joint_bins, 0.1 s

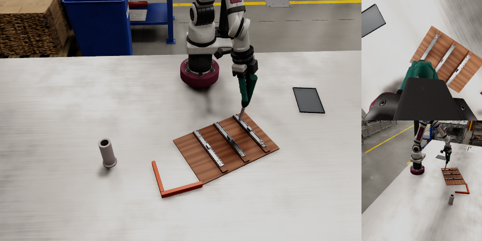R joints -15 12 126 10 40 -65, 314 132 915, 9 23 -97, 80 -60 -7, 27. Camera 1082 -115 1591, -70 2 -72, 3 100 0

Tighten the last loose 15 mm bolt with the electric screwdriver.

127 131 123 123 133 132 0
